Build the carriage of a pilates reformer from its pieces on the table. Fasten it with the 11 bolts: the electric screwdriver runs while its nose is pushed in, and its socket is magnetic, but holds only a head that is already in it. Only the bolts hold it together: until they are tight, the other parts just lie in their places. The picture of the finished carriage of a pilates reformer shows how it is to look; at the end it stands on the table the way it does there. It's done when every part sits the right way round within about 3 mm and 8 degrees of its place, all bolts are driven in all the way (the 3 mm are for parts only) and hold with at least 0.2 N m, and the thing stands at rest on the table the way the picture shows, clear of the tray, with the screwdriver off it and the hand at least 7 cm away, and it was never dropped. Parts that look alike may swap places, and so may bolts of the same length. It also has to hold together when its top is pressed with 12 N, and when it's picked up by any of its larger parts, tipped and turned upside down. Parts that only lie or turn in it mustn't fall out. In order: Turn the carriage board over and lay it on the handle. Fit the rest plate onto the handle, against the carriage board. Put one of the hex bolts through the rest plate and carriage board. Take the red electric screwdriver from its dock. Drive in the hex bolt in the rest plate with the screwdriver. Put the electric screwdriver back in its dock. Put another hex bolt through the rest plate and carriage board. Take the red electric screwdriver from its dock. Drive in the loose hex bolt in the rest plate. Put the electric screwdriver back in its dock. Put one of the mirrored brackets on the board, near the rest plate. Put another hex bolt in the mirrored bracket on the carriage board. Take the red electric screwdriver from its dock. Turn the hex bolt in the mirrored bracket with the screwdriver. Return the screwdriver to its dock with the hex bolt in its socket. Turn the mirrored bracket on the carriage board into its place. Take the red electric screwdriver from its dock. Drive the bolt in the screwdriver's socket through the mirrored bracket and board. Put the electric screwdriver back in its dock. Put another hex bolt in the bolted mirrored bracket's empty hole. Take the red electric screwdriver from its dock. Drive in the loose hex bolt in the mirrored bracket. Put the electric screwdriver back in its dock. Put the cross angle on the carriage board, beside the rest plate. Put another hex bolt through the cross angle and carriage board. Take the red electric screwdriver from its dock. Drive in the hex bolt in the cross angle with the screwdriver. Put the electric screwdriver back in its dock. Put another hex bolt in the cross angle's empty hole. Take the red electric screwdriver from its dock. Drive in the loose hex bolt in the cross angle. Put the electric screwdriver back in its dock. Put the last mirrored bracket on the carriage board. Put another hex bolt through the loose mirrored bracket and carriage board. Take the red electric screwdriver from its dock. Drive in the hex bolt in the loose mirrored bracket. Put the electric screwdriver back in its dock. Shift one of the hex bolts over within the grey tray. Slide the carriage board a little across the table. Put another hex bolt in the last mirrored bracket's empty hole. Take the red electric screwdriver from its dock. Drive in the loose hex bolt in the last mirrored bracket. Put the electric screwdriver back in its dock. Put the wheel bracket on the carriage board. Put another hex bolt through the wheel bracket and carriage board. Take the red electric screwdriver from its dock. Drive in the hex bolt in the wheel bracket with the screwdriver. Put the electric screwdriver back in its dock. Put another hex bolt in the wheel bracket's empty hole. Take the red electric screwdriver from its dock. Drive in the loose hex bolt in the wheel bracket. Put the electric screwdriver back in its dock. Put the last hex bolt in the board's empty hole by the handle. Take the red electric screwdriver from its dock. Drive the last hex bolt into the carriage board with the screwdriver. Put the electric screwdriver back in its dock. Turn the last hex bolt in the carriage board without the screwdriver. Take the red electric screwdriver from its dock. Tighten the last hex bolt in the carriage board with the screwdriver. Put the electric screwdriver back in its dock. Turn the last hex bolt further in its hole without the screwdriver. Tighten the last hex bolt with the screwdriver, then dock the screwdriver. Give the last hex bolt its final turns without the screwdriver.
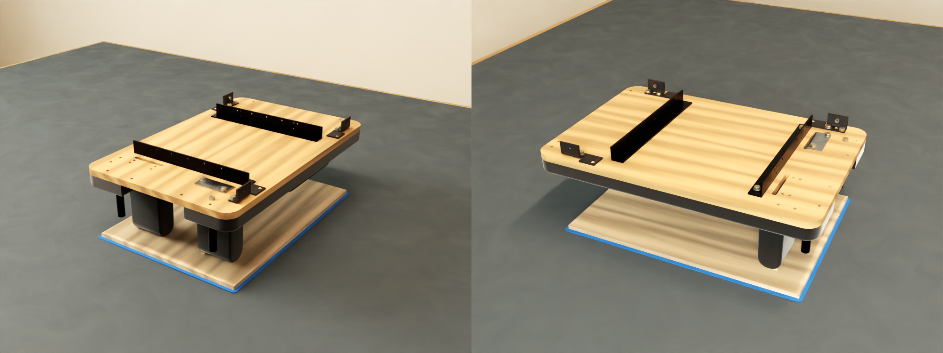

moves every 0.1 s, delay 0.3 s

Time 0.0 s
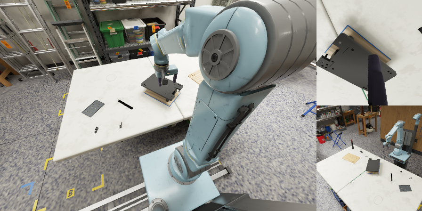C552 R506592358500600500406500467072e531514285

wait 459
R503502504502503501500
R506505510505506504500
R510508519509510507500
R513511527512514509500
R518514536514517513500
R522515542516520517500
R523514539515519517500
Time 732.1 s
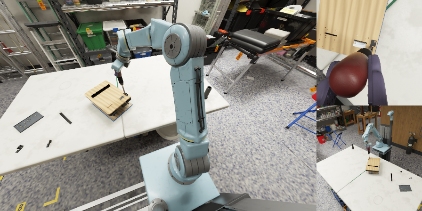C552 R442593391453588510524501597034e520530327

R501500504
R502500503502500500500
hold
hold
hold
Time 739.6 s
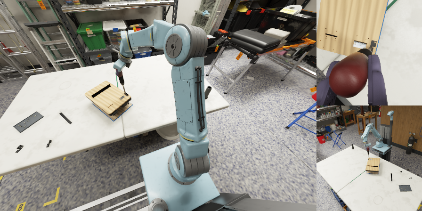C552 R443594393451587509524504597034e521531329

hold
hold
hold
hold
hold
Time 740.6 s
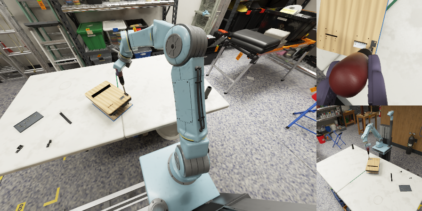C552 R443594393451587509524504597034e521531329

hold
hold
hold
hold
hold
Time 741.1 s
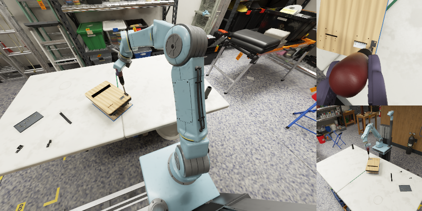C552 R443594393451587509524504597034e521531329

hold
hold
R500499500
hold
R500500500
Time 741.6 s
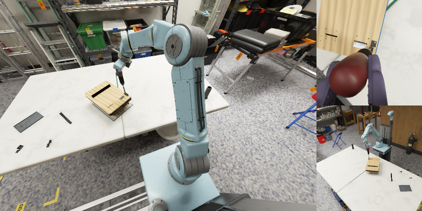C552 R443594393451587509524504597034e521531329

hold
R500501500499500501500
R500501501
R500502500
R500502500
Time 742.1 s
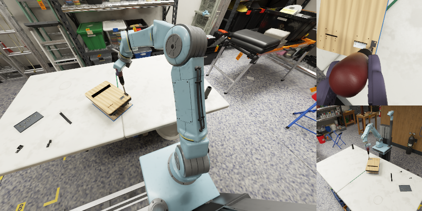C552 R443594393451587508524504597034e521532330

hold
hold
R500501500
hold
R499502500
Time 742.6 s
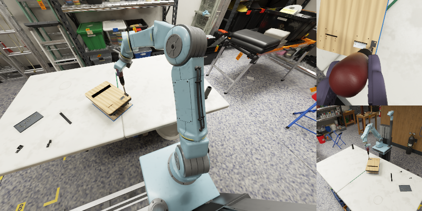C552 R443595393451587508524505597034e521532330

R499501500
hold
R500500501499500501500
hold
R500499500500500501500
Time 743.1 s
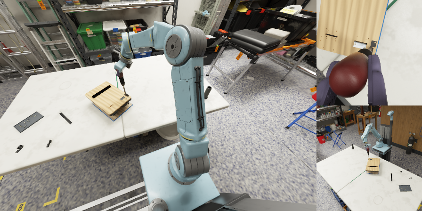C552 R443596394451587508524505597034e521532331

hold
hold
hold
R500499500500500501500
hold
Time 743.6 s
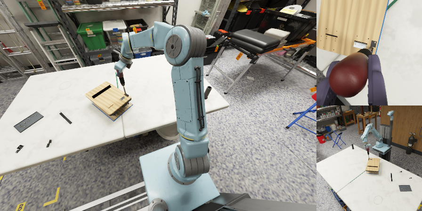C552 R444596394450587507523505597034e521532331

hold
hold
hold
hold
hold
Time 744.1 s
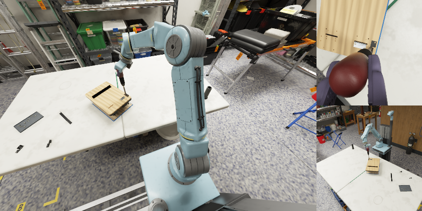C552 R444596394450586507523505597034e521533331

hold
hold
hold
hold
hold
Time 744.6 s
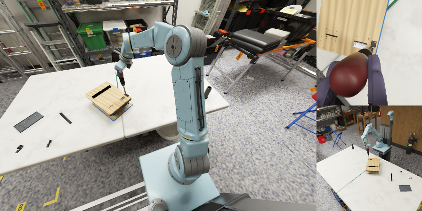C552 R444596394450586507523505597034e521533331

hold
hold
hold
hold
hold
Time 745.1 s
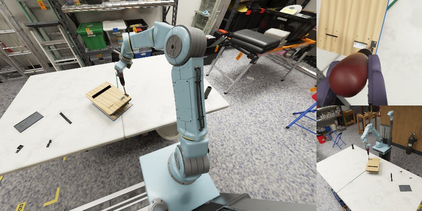C552 R444596394450586507523505597034e521533331

hold
hold
hold
hold
hold
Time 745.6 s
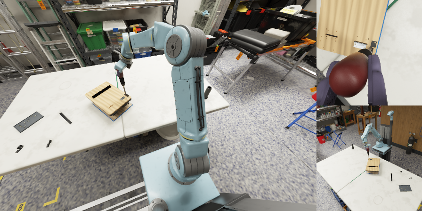C552 R444596394450586507523505597034e521533331

hold
hold
hold
hold
hold
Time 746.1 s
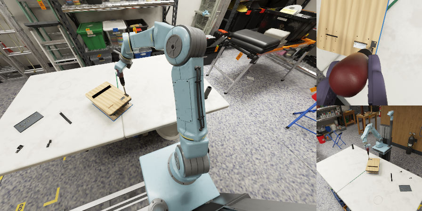C552 R444596394450586507523505597034e521533331

hold
hold
hold
hold
hold
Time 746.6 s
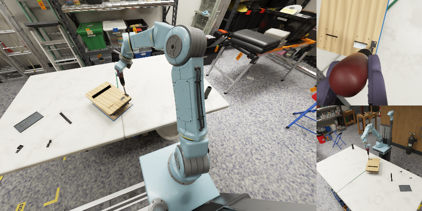C552 R444596394450586507523505597034e521533331

hold
hold
hold
hold
hold
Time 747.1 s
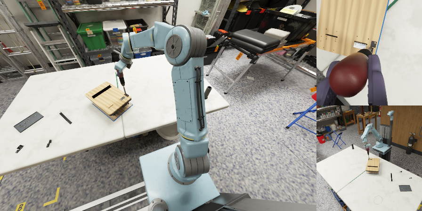C552 R444596394450586507523505597034e521533331

hold
hold
hold
hold
hold
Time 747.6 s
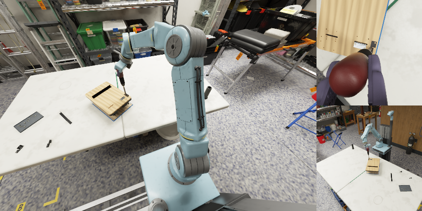C552 R444596394450586507523505597034e522533331

hold
hold
hold
hold
hold
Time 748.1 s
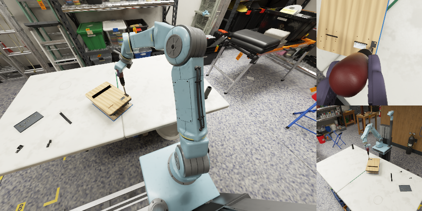C552 R443596394450586507523505597034e521533331

hold
hold
hold
hold
hold
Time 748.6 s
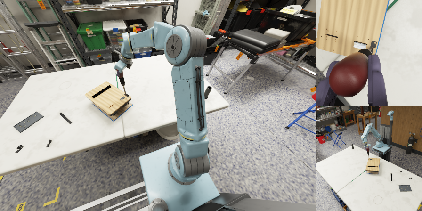C552 R444596394450586507523505597034e521533331

hold
hold
hold
hold
hold
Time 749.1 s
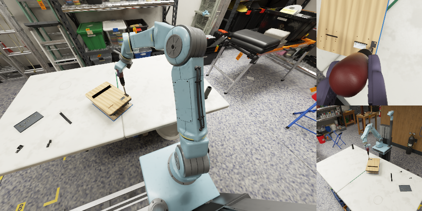C552 R444596394450586507523505597034e521533331

hold
hold
hold
hold
hold
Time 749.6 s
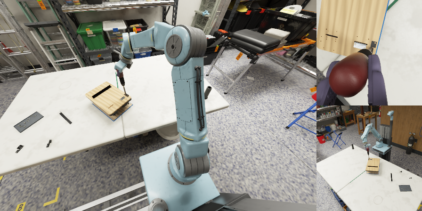C552 R443596394450586507523505597034e522533331

hold
hold
hold
hold
hold
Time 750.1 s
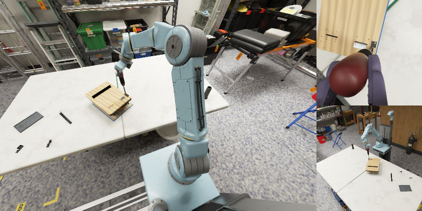C552 R443596394450586507523505597034e522533331

hold
hold
hold
hold
hold
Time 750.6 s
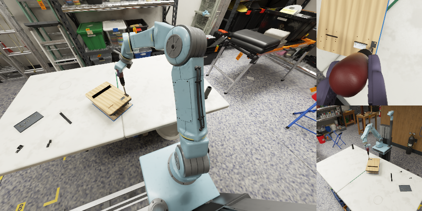C552 R443596394450586507523505597034e522533331

hold
hold
hold
R500498499499500500500
hold
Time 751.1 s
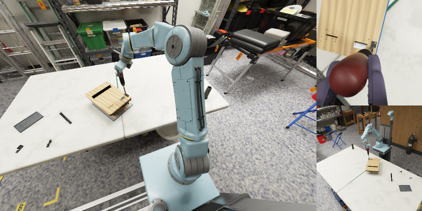C552 R443596394450586507523505597034e522533331

hold
hold
hold
hold
hold
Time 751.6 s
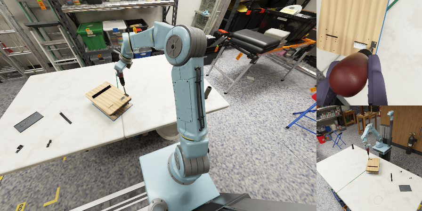C552 R443596394450586507523505597034e521532331

hold
hold
hold
hold
hold
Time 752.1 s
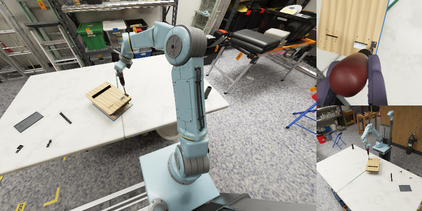C552 R443596394450586507523505597034e521532331

hold
hold
hold
hold
R500499500
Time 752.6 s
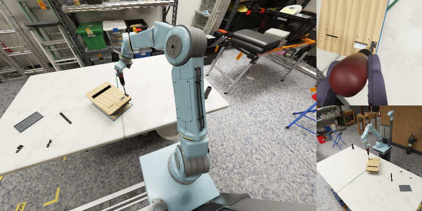C552 R443596394450586507523505597034e521532331

hold
hold
hold
hold
hold
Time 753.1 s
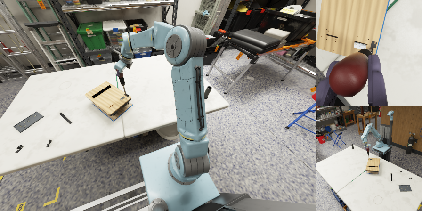C552 R443596394450586507523506597034e521533331

hold
hold
R500499499499498500500
R500498499500497500500
R500498500500496500500
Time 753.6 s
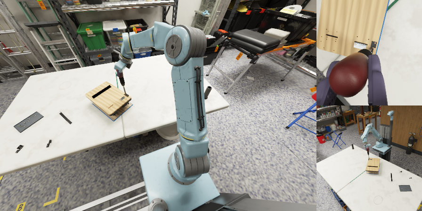C552 R443596394450586507523506597034e521533331

R500498500499496500500
R501498500499500500500
R502498500499505500500
R503498499499508500500
R503498499499509500500
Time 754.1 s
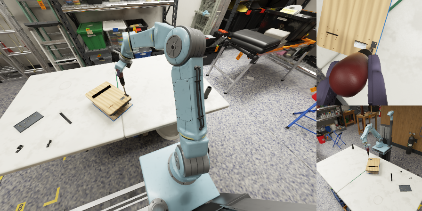C552 R443596394450586505518505598034e522533332

R501497499499503500500
R500497499499496500500
R500497500499492500500
R500496499500493500500
R501496499500498500500
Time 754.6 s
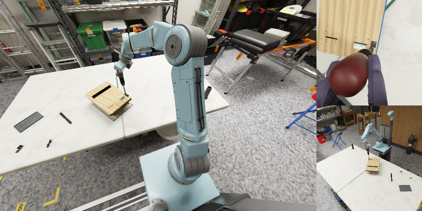C552 R444596394450586509527505596034e521532329

R502495499499503500500
R502495499499503500500
hold
hold
hold
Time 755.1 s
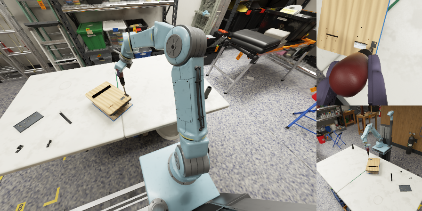C552 R444595394450586507523506597034e522532331

hold
hold
hold
hold
hold
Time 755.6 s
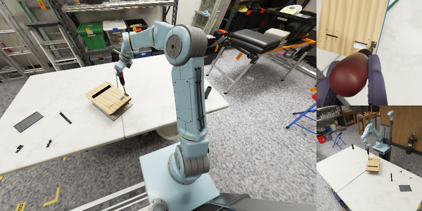C552 R444595394450586507523505597034e522532330

hold
hold
hold
hold
hold
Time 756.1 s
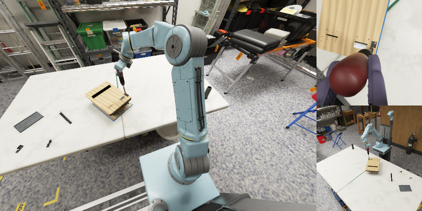C552 R443595394450586507523505597034e522532330

hold
hold
hold
hold
hold
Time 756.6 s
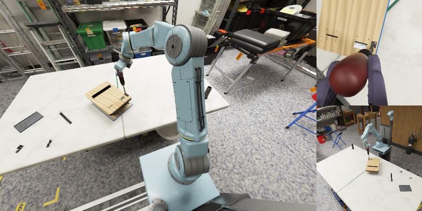C552 R444595394450586507523505597034e522532330

hold
hold
hold
hold
hold
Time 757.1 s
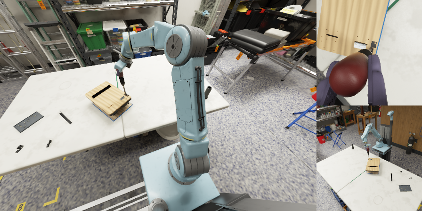C552 R444595394450586507523505597034e522532330

hold
hold
hold
hold
hold
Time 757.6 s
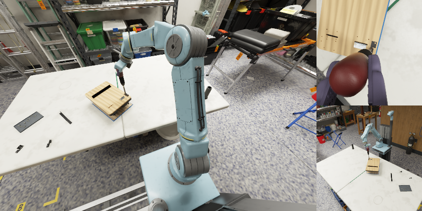C552 R444595394449586507523505597034e522532330

hold
hold
hold
hold
hold
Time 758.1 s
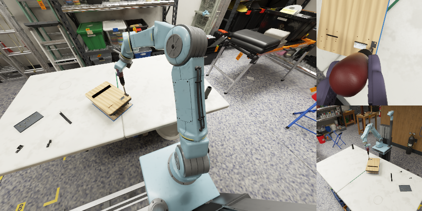C552 R444595394450586507523505597034e522532330

hold
hold
hold
hold
hold
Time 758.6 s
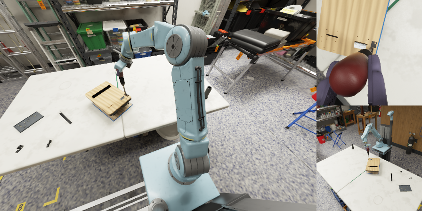C552 R444595394450586507523505597034e522532330

hold
hold
hold
hold
hold
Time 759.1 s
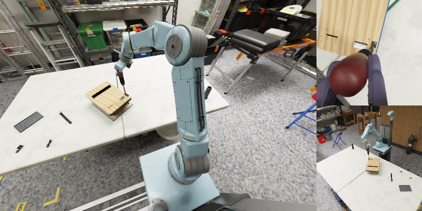C552 R444595394450586507523505597034e522532330

hold
hold
hold
hold
hold
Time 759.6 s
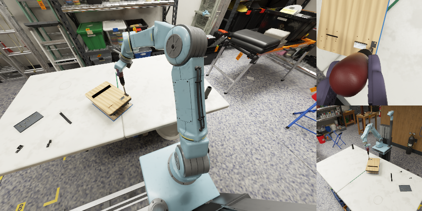C552 R444595394450586507523505597034e522532330

hold
hold
hold
hold
hold
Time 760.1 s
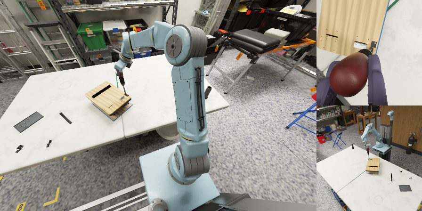C552 R444595394450586507523505597034e521532330

hold
hold
hold
hold
hold
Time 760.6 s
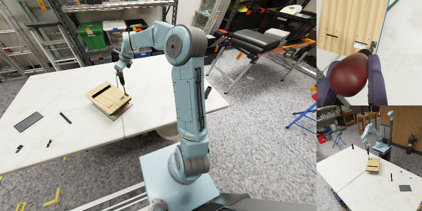C552 R444595394450586507523505597034e521532330

hold
hold
hold
hold
hold
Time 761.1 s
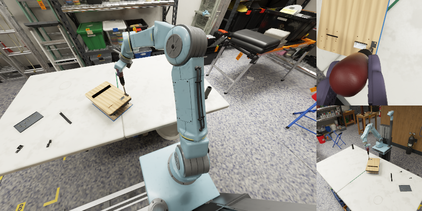C552 R444595394450586507523505597034e522532330

hold
hold
hold
hold
hold
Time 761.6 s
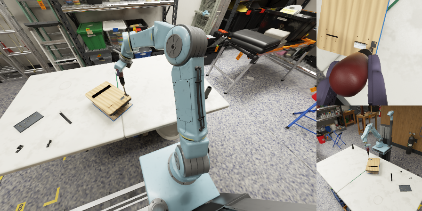C552 R444595394450586507523505597034e522532330

hold
hold
hold
hold
hold
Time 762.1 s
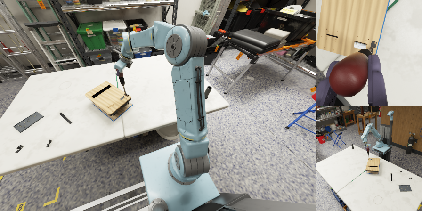C552 R444595394450586507523505597034e521532330

hold
hold
hold
hold
hold
